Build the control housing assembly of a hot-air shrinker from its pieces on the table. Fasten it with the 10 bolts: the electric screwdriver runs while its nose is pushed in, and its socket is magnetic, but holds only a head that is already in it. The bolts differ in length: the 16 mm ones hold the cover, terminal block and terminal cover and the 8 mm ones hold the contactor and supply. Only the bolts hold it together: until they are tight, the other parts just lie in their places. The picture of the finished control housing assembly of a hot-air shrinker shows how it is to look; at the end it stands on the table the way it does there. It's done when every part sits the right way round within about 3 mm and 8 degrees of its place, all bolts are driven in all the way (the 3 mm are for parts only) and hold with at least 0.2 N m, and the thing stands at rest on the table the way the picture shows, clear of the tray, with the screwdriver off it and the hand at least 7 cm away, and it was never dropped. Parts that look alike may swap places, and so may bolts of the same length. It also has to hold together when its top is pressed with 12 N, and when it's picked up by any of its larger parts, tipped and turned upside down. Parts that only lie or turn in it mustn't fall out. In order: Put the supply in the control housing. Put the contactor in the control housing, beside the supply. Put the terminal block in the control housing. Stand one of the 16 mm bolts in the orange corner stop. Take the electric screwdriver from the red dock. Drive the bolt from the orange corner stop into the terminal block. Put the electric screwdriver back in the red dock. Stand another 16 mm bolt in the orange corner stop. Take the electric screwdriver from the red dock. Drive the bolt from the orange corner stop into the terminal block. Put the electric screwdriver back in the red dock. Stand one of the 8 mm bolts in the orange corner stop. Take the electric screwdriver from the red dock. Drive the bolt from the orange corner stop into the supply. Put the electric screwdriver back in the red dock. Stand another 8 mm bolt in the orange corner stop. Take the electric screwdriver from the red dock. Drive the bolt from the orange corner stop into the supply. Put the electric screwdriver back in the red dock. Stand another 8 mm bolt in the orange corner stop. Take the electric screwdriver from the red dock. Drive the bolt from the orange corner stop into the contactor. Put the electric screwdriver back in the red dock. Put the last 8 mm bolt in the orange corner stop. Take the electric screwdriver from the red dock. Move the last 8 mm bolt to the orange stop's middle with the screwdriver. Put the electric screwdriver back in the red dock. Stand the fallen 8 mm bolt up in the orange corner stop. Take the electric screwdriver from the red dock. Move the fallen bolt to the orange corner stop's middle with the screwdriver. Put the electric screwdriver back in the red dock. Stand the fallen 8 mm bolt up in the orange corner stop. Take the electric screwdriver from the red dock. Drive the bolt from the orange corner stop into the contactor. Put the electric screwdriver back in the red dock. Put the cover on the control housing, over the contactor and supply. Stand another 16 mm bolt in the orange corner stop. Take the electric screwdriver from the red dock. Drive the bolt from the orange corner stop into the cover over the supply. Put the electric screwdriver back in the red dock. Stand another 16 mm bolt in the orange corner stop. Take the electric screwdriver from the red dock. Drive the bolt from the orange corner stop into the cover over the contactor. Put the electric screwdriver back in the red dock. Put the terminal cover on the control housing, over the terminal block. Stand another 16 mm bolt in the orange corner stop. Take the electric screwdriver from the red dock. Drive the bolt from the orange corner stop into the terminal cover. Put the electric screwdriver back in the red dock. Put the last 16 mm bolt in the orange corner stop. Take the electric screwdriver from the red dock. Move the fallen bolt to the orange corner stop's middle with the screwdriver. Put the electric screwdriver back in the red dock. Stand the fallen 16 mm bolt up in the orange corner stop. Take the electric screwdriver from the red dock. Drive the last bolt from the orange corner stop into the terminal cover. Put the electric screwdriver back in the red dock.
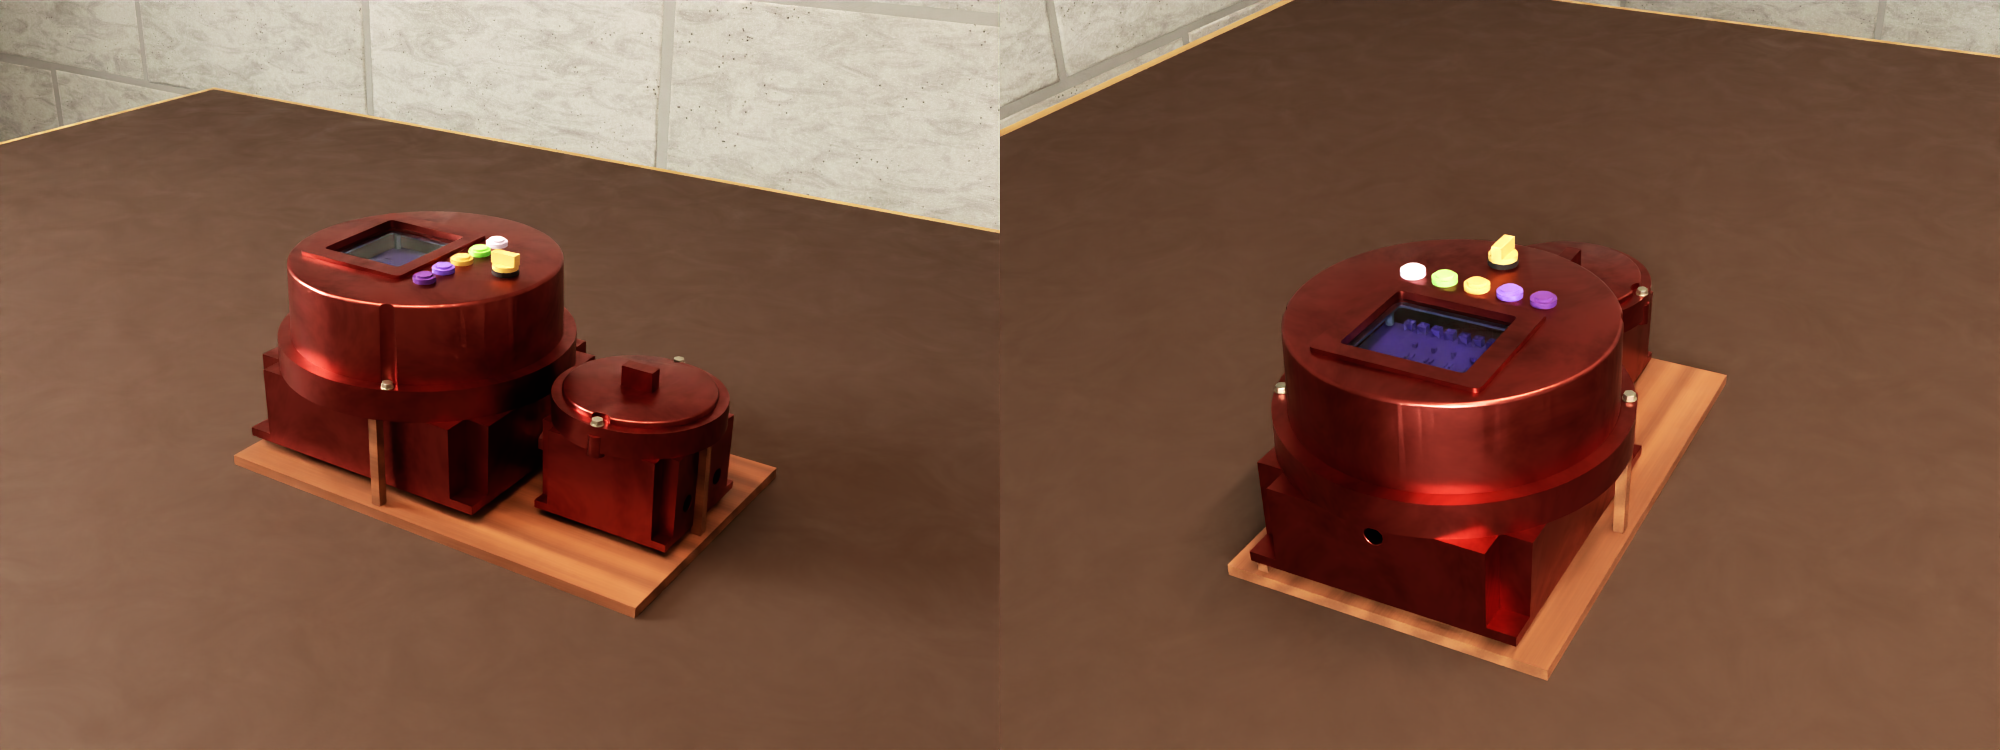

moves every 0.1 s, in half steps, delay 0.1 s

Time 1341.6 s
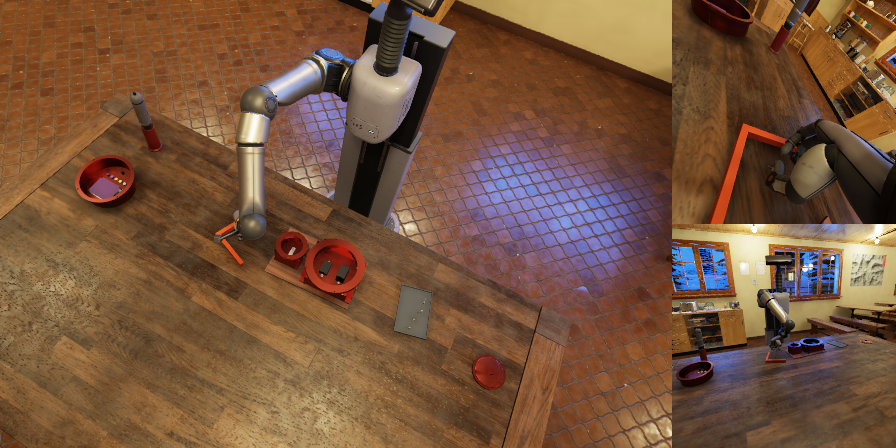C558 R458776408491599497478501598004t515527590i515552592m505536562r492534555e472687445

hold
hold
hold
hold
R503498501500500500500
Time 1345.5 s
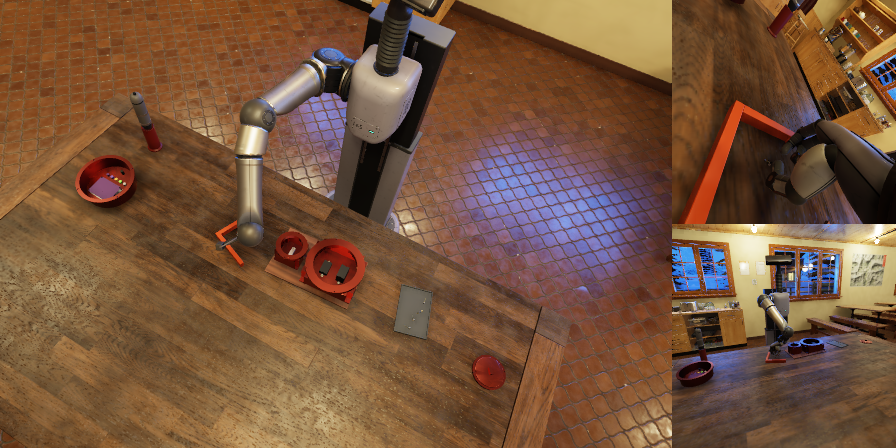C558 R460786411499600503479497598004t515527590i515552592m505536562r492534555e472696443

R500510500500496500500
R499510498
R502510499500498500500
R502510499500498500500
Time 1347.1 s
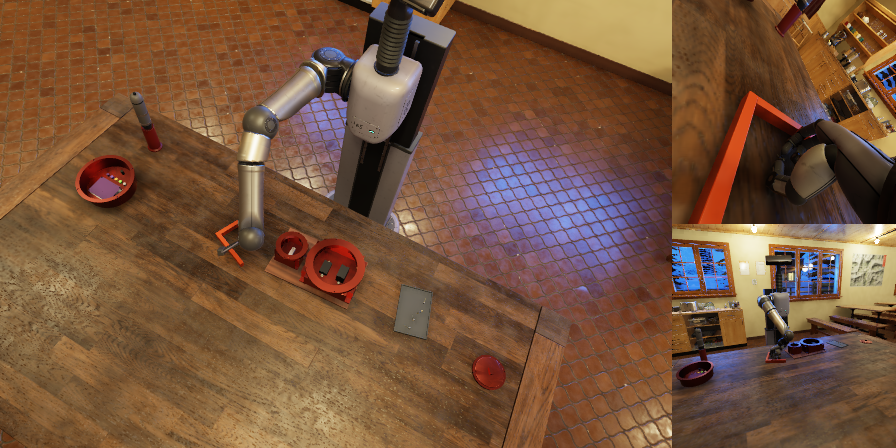C558 R460792411499600503476497597004t515527590i515552591m505536562r492534555e473701442

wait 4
R500500500
Rt500502499i500497499r500500499
Rt501505498i501495498m500500498r500500497
Rm500500497
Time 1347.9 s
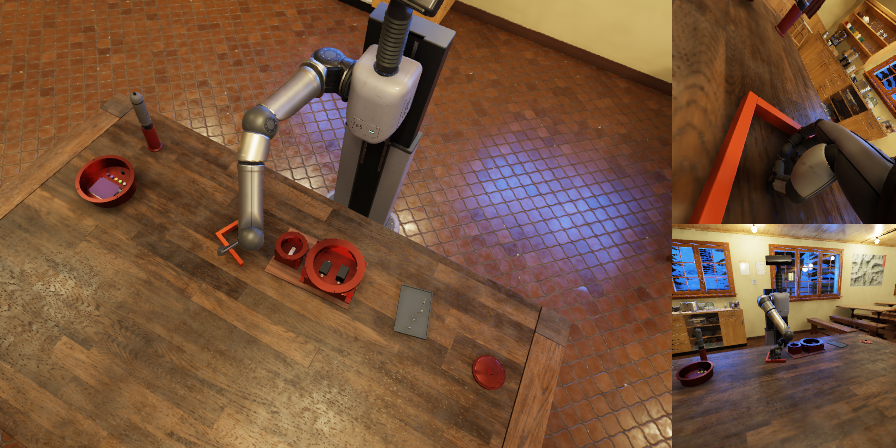C558 R460792411499600503476497597003t514528590i515550591m505536562r492534555e473700442

hold
Rt500502499i500498499m500500497r500500498
R503500501t500502500i500498500m500500497r500500498
Rr500500498
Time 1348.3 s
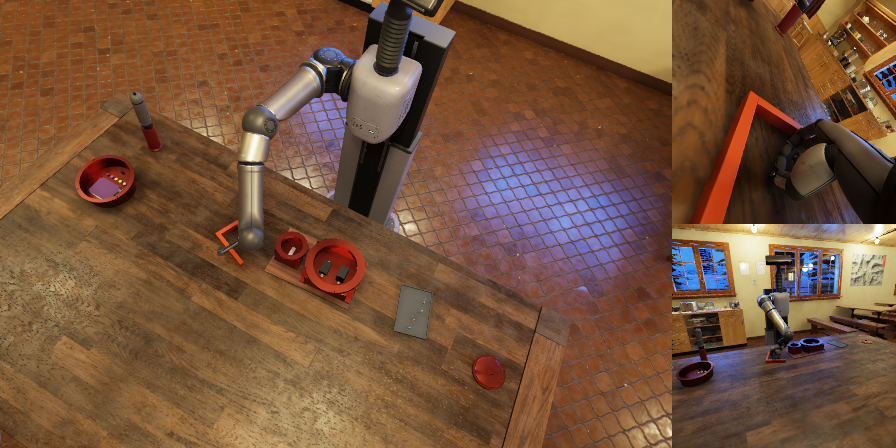C558 R460792411499600503476497597000t515532588i516547589m505536558r492534552e473701442

Rm500500497r500500498
R501500502r500500498
R501502502i500500501m500501499r500501499
Rt500500501m500501501
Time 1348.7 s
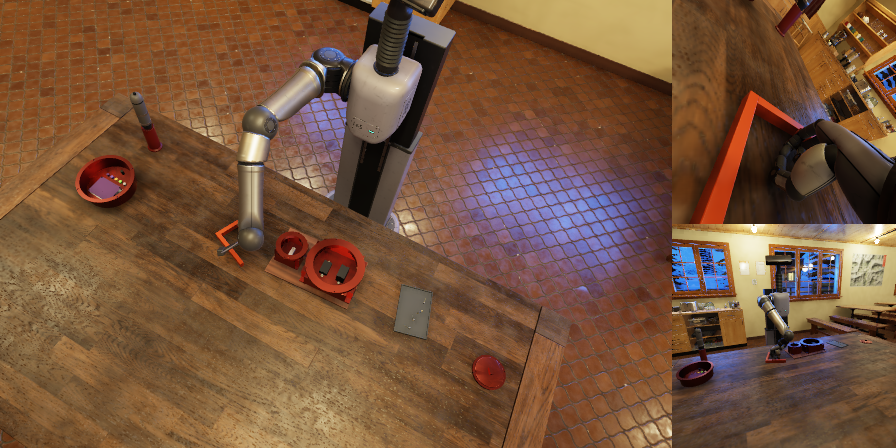C558 R460792411499600503476497597000t515533589i516546590m505536555r492534549e473701442

Ri500501501m500500502r500500501
Rt499499501m500500503r500500502
Rm500500502
Rt500499500m500501500r500501500
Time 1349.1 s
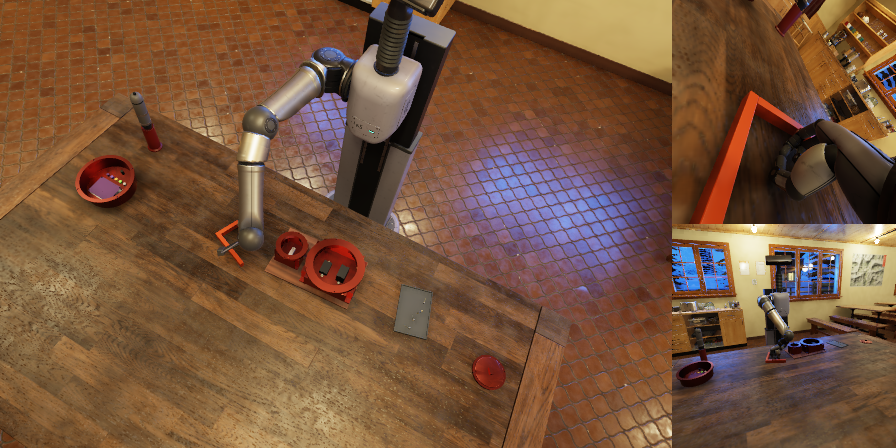C558 R460792411499600503476497597000t515533589i516546590m505537557r492535551e473701442

R503500501t501500500i500499500m500500498r500500499
Rt501500500i500499500
Rt499498501i499502501m500499506r500499505
Rt498498502i499502502
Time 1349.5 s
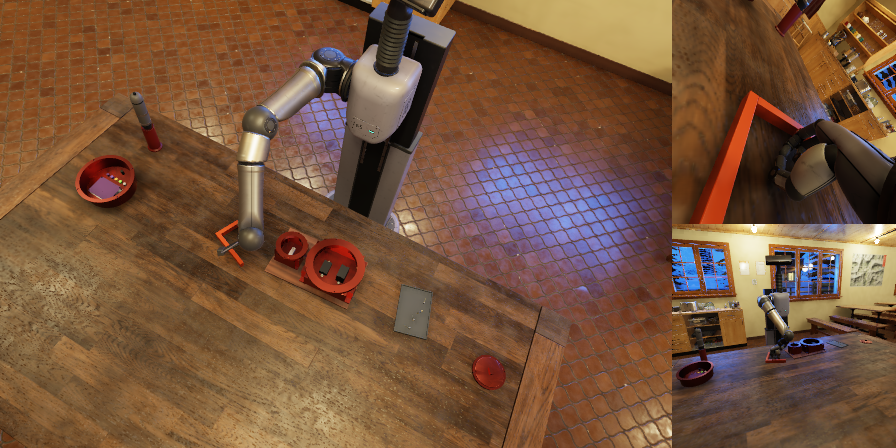C558 R460792411499600503476497597000t516533589i516545590m505537556r492535550e473701442

R503502501t499498502
Rt500501500i500499500m500501501r500500501
R503502501t500504499i500497499m500500497r500500497
R503500501
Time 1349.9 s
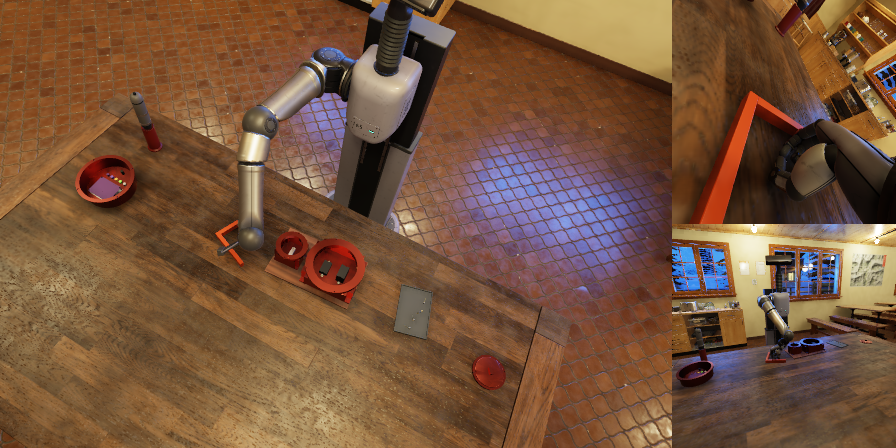C558 R460792411499600503476497597000t515533589i516546590m506536562r492534555e473701442

Rt500502499m500500497
Rt500502499m500500497r500500498
Rt500503499i500497499r500500498
Rm500500497r500500498
Rr500500498
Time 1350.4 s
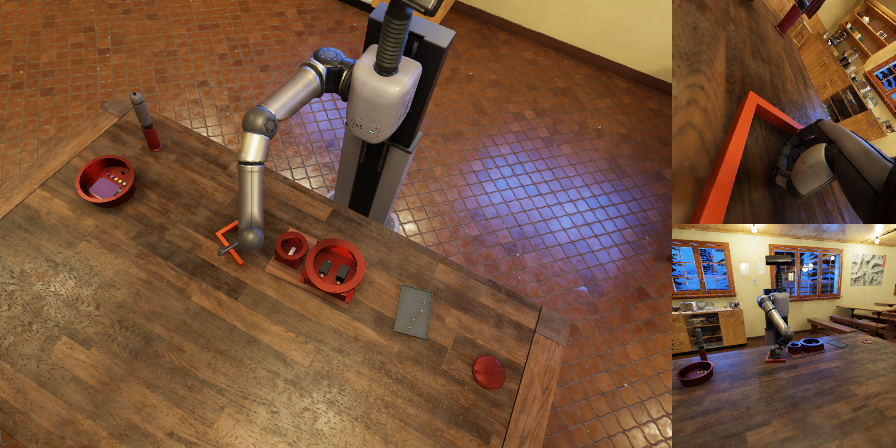C558 R460792411499600503476497597000t515534589i516545590m506536557r492534551e473701442

Rm500500497r500500498
R501502502i501496499r500501498
Rm500501498
Rr500501499e475526520
Rm500501499r500501499
hold
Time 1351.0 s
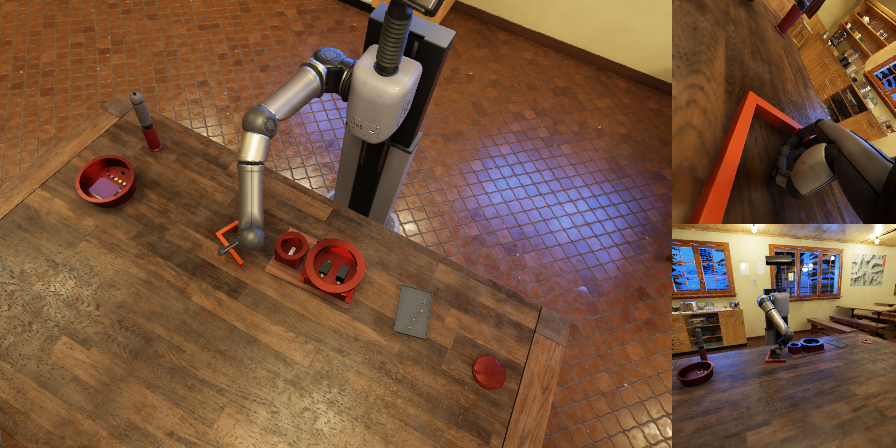C558 R460792411499600503476497597000t515534590i516545591m506537553r492535548e472702443

R502500499i500497499
R503496501t501503499i500498499
R503488501m500500501
R503478501t501502499r500500501
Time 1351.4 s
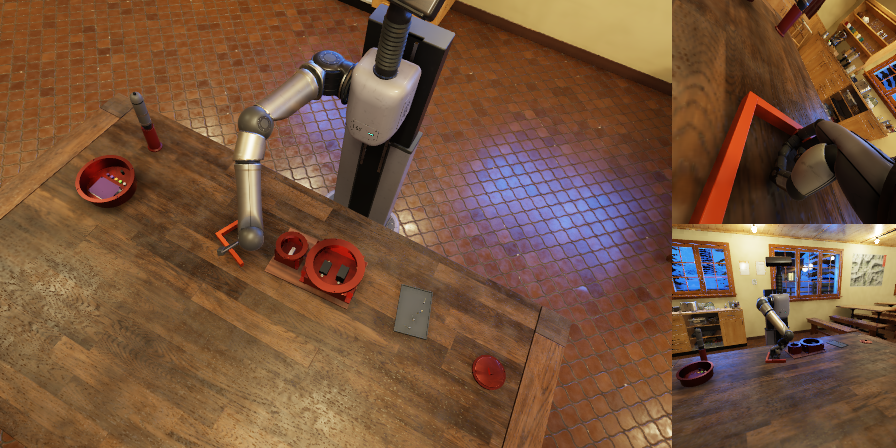C558 R460792411499600503476497597000t514534590i516545591m506537553r492536547e470703445

R503470501m500500502
R503464501i500498499
R503464501r500499501
R501476502m500500501
